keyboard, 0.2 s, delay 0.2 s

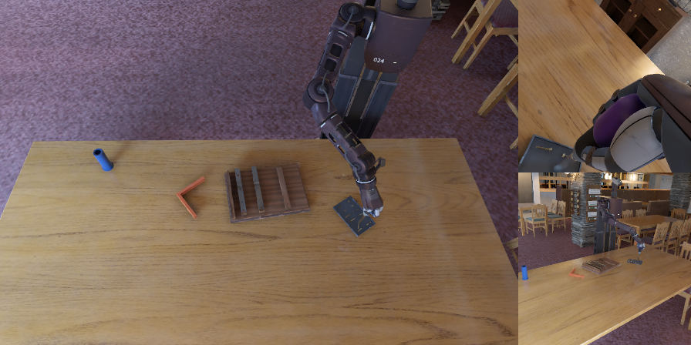R 414 1026 492, 13 99 6, 36 1 -93, 22, tips 14 21 104, 19 55 105, 6 57 104, -8 36 47, -18 35 43. Base. Camera 1180, 1 85 52, 100 -2 0

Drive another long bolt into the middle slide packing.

> a8 f1 s6 q6 x15
